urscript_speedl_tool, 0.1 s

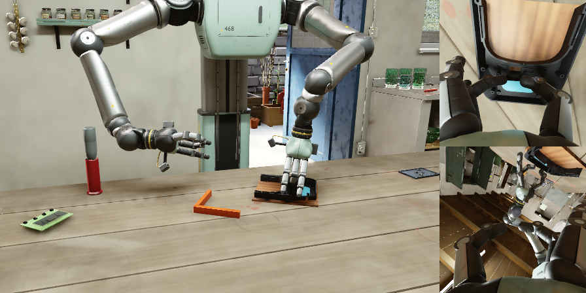R -44 273 1073, 99 0 -15, 13 50 86, 18, tips 0 -19 129, 23 100 131, 0 17 130, -23 98 133. L 224 407 1084, -13 99 -2, 23 5 97, 20, tips 0 21 129, 23 -84 142, 0 -17 130, -23 -85 142. Base. Camera 1211, 0 26 97, 100 0 0

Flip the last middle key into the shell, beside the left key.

speedl(in_tool([0.000, 0.000, 0.000, 0.00, 0.00, 0.00]), a=5) # right
rq_move(220) # right
set_thumb([0.000, 0.000, 0.000]) # right
set_index([0.000, 0.000, 0.000]) # right
set_middle([0.000, 0.000, 0.000]) # right
set_ring([0.000, 0.000, 0.000]) # right
speedl(in_tool([0.003, 0.002, 0.066, 0.02, -0.01, 0.00]), a=5) # left
rq_move(244) # left
set_thumb([0.000, 0.000, 0.000]) # left
set_index([0.000, 0.000, 0.000]) # left
set_middle([0.000, 0.000, 0.000]) # left
set_ring([0.000, -0.009, -0.004]) # left
set_base([0.000, 0.000, 0.00])
